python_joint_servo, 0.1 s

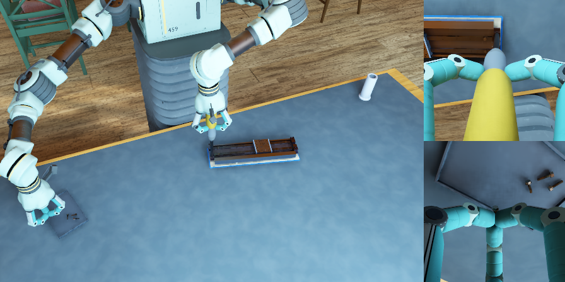R joints 53 57 -49 56 -144 105 118, 498 -580 32, 0 0 -100, 93 36 0, 0, tips 0 -7 132, 6 5 132, -8 5 131. L joints 106 4 -112 96 -101 83 -12, 451 -37 166, 2 4 -100, 27 -96 -3, 25, tips 0 21 132, 18 -10 132, -16 -12 131. Torso joints 347. Base. Camera 1218 -331 986, -63 24 -73, 36 93 0
right.servo_j([0.928, 1.002, -0.848, 0.978, -2.507, 1.832, 2.059])
right.gripper.move(0.000)
right.move_thumb(0.000, -0.007, 0.132)
right.move_index(0.006, 0.005, 0.132)
right.move_middle(-0.008, 0.005, 0.131)
left.servo_j([1.846, 0.070, -1.956, 1.679, -1.768, 1.455, -0.205])
left.gripper.move(0.025)
left.move_thumb(0.000, 0.021, 0.132)
left.move_index(0.018, -0.010, 0.132)
left.move_middle(-0.016, -0.012, 0.131)
torso.move(0.347)
base.move(0.000, 0.000, 0.000)

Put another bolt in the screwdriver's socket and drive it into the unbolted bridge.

right.servo_j([0.933, 1.001, -0.850, 0.974, -2.508, 1.835, 2.054])
right.move_thumb(0.000, -0.004, 0.130)
right.move_index(0.004, -0.001, 0.129)
right.move_middle(-0.008, 0.004, 0.130)
left.servo_j([1.841, 0.068, -1.964, 1.683, -1.782, 1.447, -0.194])
left.gripper.move(0.010)
left.move_thumb(0.001, 0.007, 0.122)
left.move_index(0.001, 0.008, 0.116)
left.move_middle(-0.001, -0.007, 0.121)
